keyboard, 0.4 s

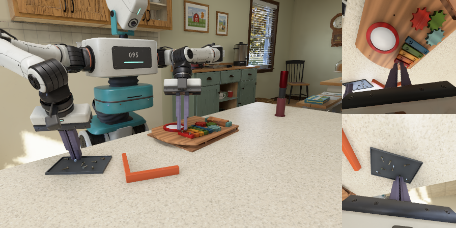R -281 264 585, -6 91 42, -99 0 -15, 2. L 34 225 709, -3 90 -43, 100 0 -8, 10. Base. Camera 283, 0 25 97, 100 2 0

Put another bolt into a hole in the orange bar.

R> d2 r27 w1 i1 q1 l1 L> a5 r24 k1 e1 l1
